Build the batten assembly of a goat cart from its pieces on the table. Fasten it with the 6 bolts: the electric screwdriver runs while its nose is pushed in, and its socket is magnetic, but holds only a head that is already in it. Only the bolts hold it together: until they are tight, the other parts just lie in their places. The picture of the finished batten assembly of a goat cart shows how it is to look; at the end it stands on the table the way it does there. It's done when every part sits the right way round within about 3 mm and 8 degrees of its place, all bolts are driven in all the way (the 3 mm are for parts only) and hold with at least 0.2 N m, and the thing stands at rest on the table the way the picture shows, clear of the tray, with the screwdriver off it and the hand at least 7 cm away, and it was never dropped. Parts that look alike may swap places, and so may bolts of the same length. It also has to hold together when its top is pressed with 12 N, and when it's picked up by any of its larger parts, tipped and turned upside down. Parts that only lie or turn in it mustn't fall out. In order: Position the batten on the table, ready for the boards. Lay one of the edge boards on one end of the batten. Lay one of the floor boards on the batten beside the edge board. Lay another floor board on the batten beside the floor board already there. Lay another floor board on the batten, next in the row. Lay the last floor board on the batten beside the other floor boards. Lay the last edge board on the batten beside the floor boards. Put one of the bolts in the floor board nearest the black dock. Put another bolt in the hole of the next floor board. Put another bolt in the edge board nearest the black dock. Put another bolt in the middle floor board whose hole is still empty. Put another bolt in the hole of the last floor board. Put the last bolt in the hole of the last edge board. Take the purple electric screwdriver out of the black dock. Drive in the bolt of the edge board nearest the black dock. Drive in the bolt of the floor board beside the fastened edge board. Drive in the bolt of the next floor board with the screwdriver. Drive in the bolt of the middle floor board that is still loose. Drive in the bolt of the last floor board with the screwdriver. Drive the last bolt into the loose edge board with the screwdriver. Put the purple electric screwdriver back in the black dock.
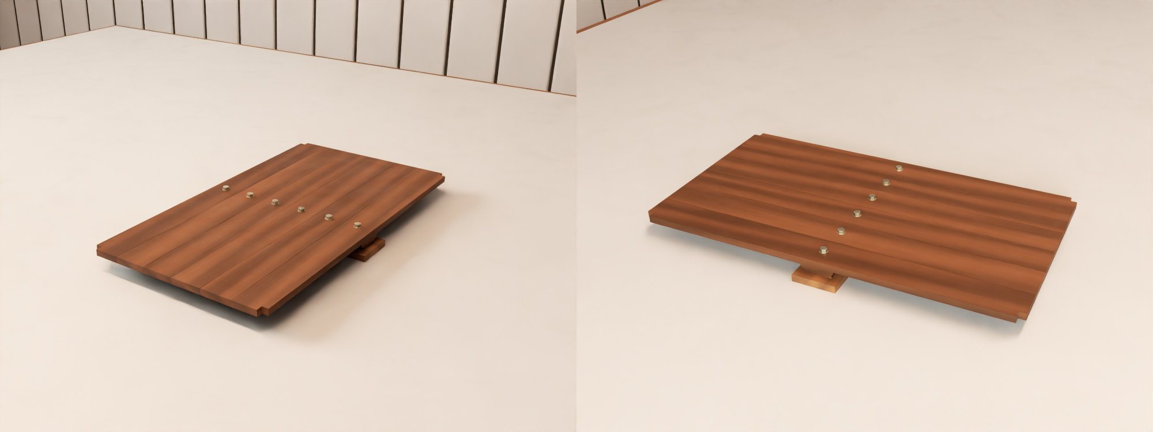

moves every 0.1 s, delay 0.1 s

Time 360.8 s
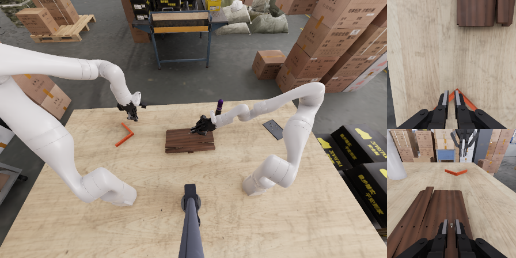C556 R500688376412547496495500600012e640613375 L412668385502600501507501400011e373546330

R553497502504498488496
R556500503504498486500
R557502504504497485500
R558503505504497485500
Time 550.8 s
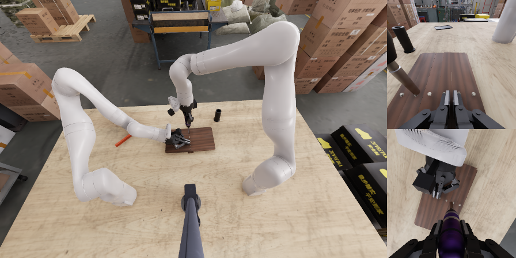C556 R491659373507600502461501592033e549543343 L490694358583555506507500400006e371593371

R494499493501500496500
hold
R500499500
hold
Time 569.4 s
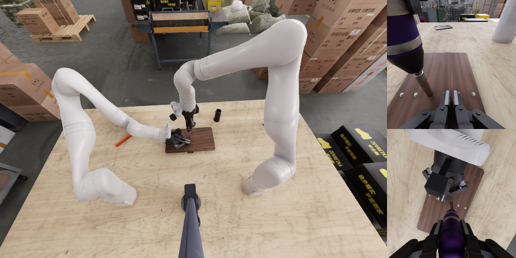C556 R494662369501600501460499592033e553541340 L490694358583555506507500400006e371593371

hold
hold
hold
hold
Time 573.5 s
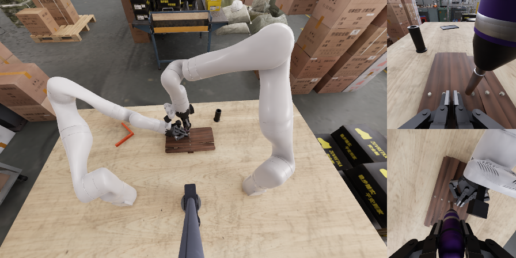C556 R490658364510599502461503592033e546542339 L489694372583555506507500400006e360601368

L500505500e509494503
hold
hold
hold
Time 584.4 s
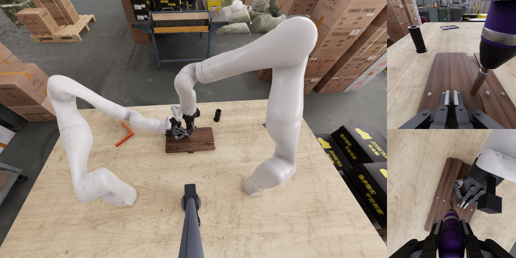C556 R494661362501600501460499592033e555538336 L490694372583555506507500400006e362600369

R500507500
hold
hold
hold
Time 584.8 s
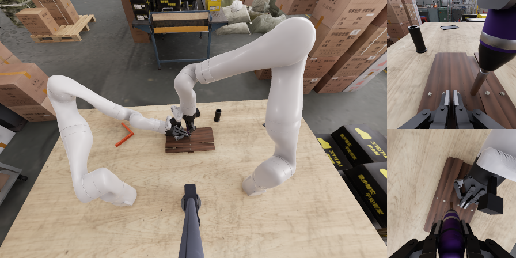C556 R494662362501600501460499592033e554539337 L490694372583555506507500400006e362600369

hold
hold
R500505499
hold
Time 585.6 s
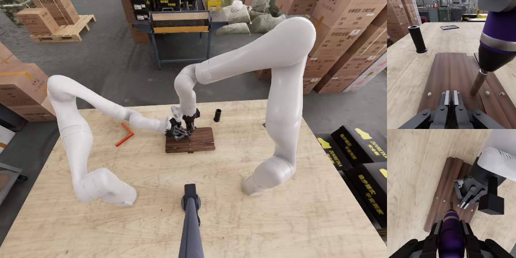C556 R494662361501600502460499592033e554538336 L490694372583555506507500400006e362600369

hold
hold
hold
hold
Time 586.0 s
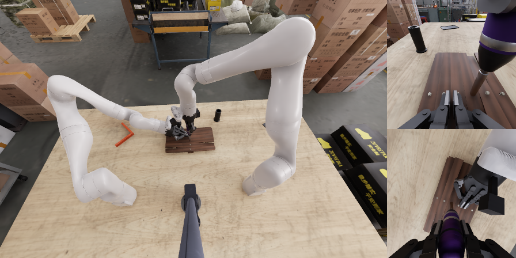C556 R494662362501600501460499592033e554539337 L490694372583555506507500400006e362600369

R500505500
hold
hold
hold
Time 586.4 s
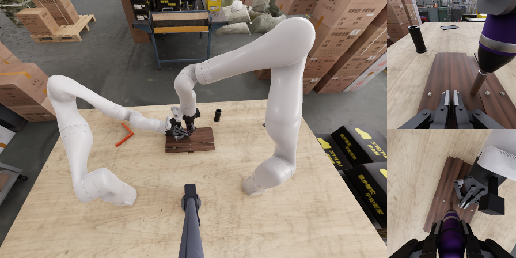C556 R494662362501600501460499592033e554539337 L490694372583555506507500400006e362600369

hold
R500505499
hold
hold
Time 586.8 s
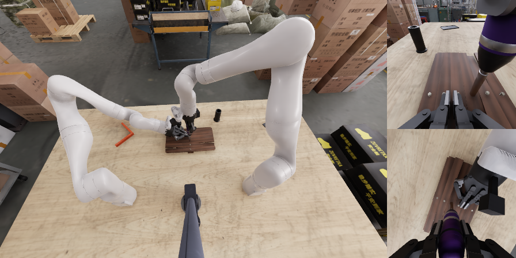C556 R494662362501600501460499592033e554539337 L490694372583555506507500400006e362600369

hold
R500505500
hold
hold
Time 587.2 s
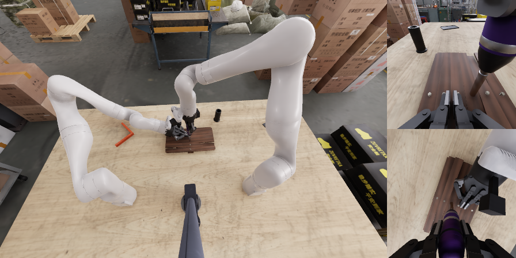C556 R494662361501600501460499592033e554539337 L490694372583555506507500400006e362600369

hold
hold
hold
hold
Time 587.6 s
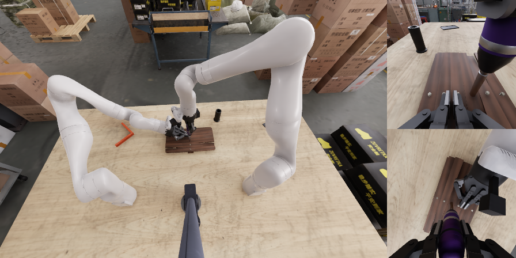C556 R494662362501600501460499592033e554539337 L490694372583555506507500400006e362600369

hold
hold
hold
hold
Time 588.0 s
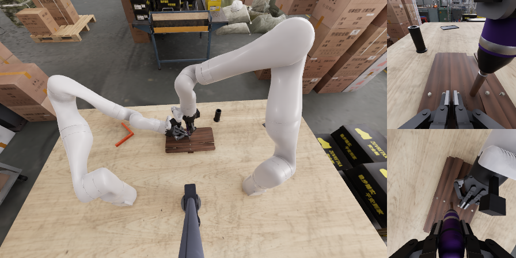C556 R494663362501600501460499592033e554539337 L490694372583555506507500400006e362600369

hold
hold
hold
hold
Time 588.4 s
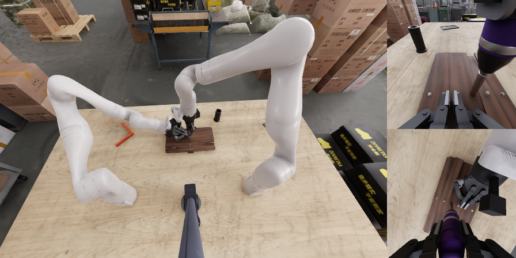C556 R494663362501600501460499592033e554539337 L490694372583555506507500400006e362600369

hold
hold
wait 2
R500502500
R500499500
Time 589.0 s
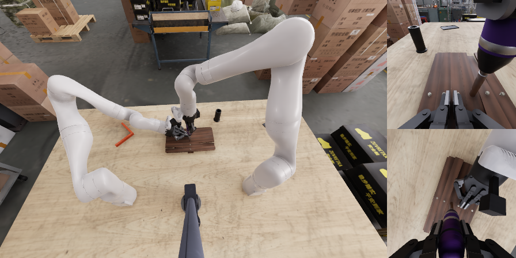C556 R494663362501600501460499592033e554539337 L490694372583555506507500400006e362600369

R500495500
R500493499
R500491498
R499489497
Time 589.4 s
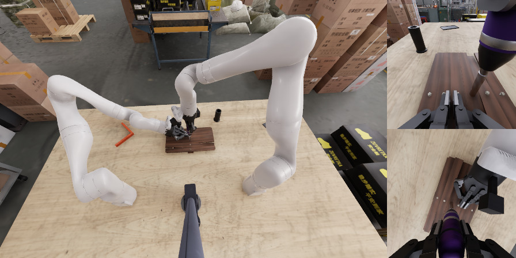C556 R495661361500600502460499592033e555538335 L490694372583555506507500400006e362600368

R500493493
R501495488
R501498489
hold
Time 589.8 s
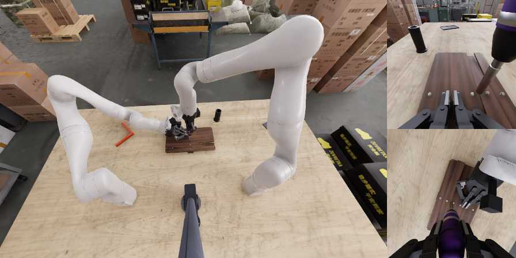C556 R495658358501600501460499592033e556536333 L490694372583555506507500400006e362600369

hold
hold
R500499500
hold
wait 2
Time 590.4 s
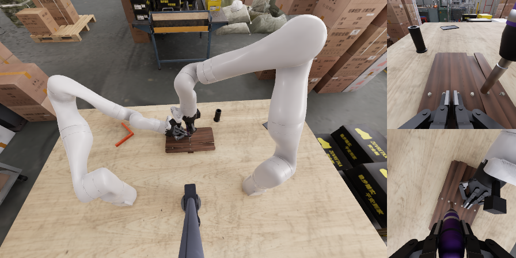C556 R495658357500600501460499592033e556536333 L490694372583555506507500400006e362600369

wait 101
R501500497
R501501495
R501501493
R501500494
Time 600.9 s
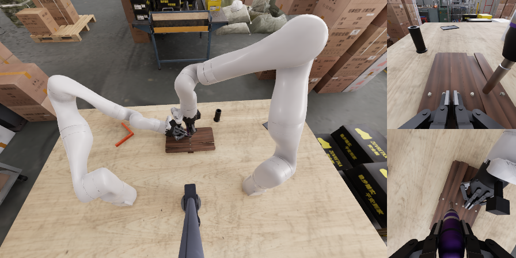C556 R495659356501600501460499592033e556536332 L490694372583555506507500400006e362600369

R501500496
R500500498
R500501500
R500501500
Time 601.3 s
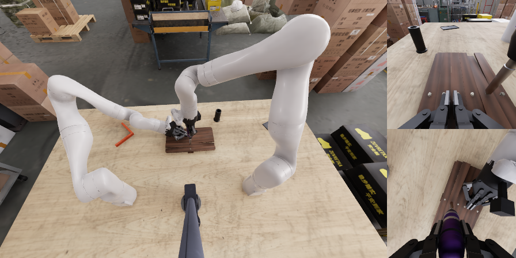C556 R495659354500600501460499592033e556536332 L490694372583555506507500400006e362600369

R500501500
R500501500
R500501500
R500502500
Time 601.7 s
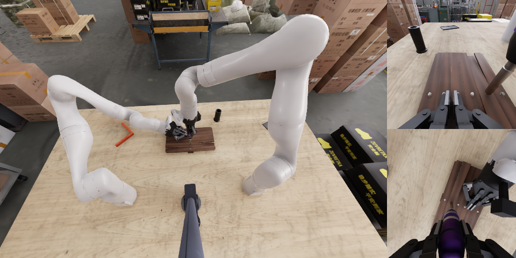C556 R495660355500600501460499592033e556536332 L490694372583555506507500400006e362600369

R500502500
R500503500
R501504500
R501505500
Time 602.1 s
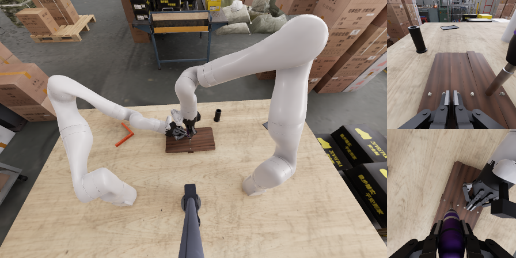C556 R495660355500600501460499592033e556536332 L490694372583555506507500400006e362600369

hold
hold
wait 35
R501502499
R501500499
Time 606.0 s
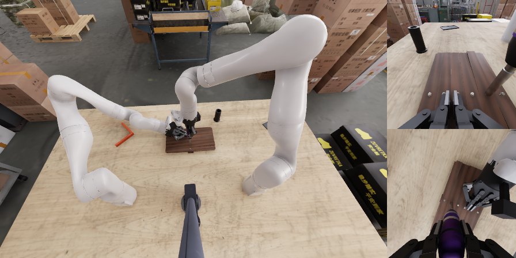C556 R495660355500600501460499592033e555536332 L490694372583555506507500400006e362600369

R501497500
R501495500
R500493501
R499493504
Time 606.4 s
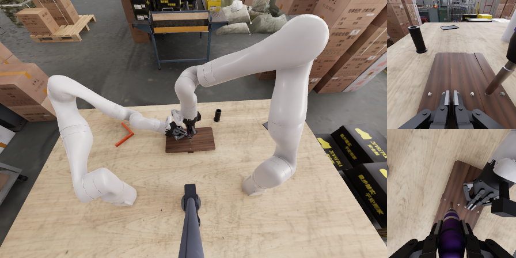C556 R495659354500600501460499592033e556536331 L490694372583555506507500400006e362600369

R499496506
R500499508
R500500506
R500500504
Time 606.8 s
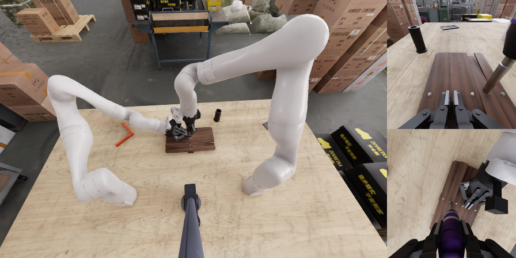C556 R495658357501600501460499592033e556536333 L490694372583555506507500400006e362600369

hold
hold
hold
hold
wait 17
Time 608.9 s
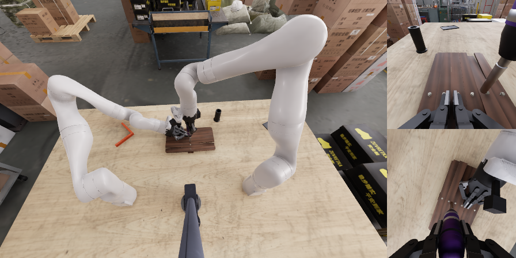C556 R495658357500600501460499592033e556536333 L490694372583555506507500400006e362600369

hold
hold
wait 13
R500499499
R501500496501500500500
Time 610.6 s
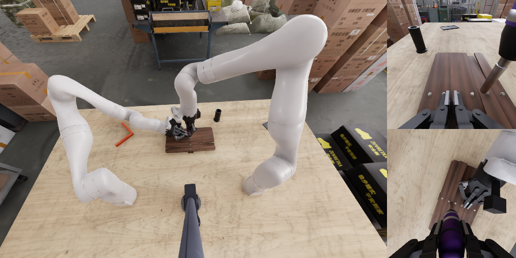C556 R495658357500600501460499592033e556536333 L490694372583555506507500400006e362600369

R501501493
R501501492
R500500494
R500500496
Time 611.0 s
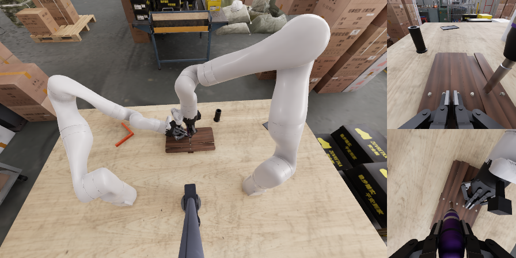C556 R495659355501600502461498592033e556536331 L490694372583555506507500400006e362600369

R500501498
hold
hold
R500501500
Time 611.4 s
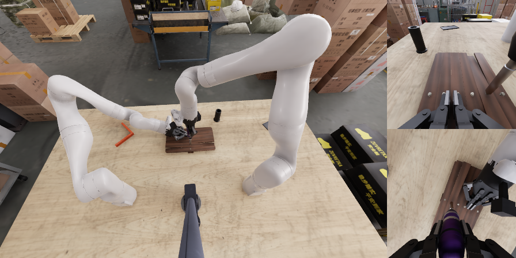C556 R495659354500600502460498592033e556536331 L490694372583555506507500400006e362600369

hold
R500502500
hold
R500502501
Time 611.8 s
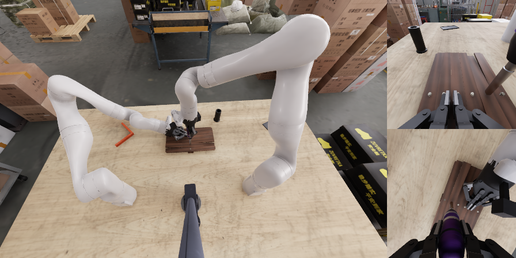C556 R495660354500600502460498592033e556536331 L490694372583555506507500400006e362600369

R500503501
R500504501
hold
hold
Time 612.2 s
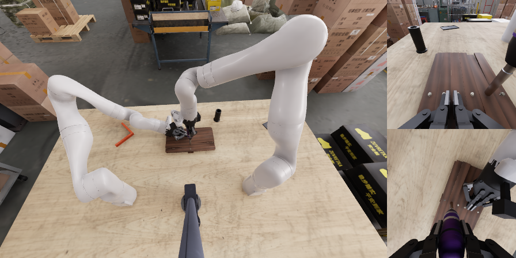C556 R495661354501600502460499592033e555536332 L490694372583555506507500400006e362600369

R500502500500500500500
hold
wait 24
R501503500
R501505500
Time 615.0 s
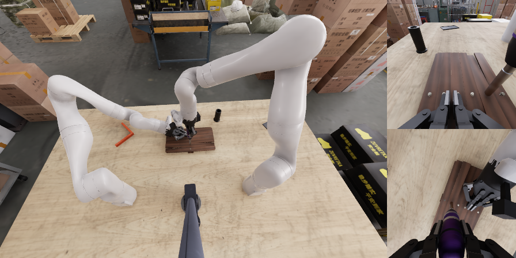C556 R495661354501600502460499592033e555536332 L490694372583555506507500400006e362600369

R501507500
hold
R500505500
hold
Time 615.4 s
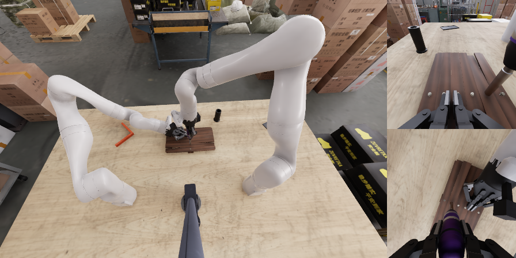C556 R495661354501600501460499592033e555537333 L490694372583555506507500400006e362600369

hold
R501505500
hold
hold
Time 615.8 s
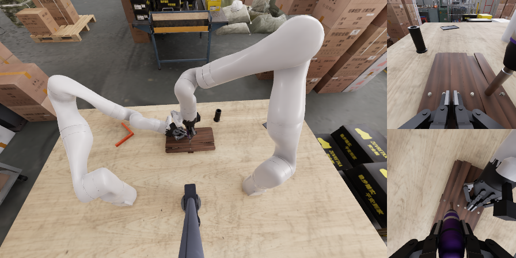C556 R495662354501600501460499592033e555537333 L490694372583555506507500400006e362600369

hold
hold
R501505500
hold
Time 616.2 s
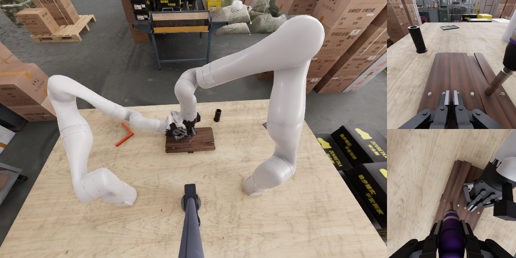C556 R495662354501600501460499592033e555537333 L490694372583555506507500400006e362600369

hold
hold
hold
R500505500
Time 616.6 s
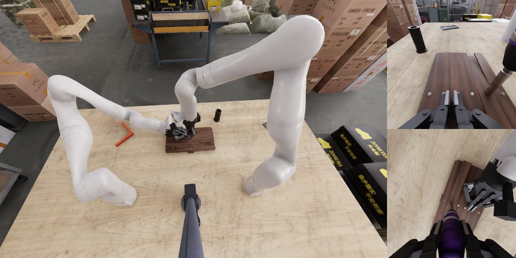C556 R495662354501600501460499592033e555537333 L490694372583555506507500400006e362600369

hold
hold
R501505500
hold
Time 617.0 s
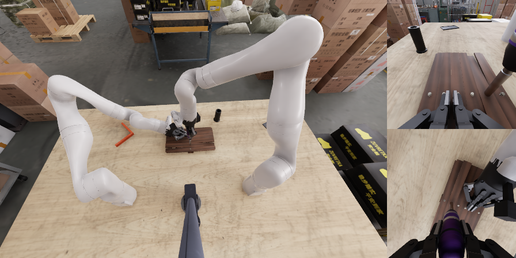C556 R495662354501600501460499592033e554537333 L490694372583555506507500400006e362600369

hold
hold
hold
hold
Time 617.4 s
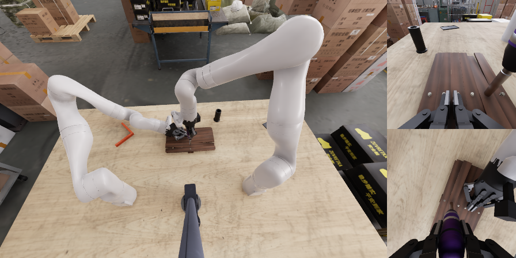C556 R495662354501600501460499592033e555537333 L490694372583555506507500400006e362600369

hold
hold
R501505500
hold
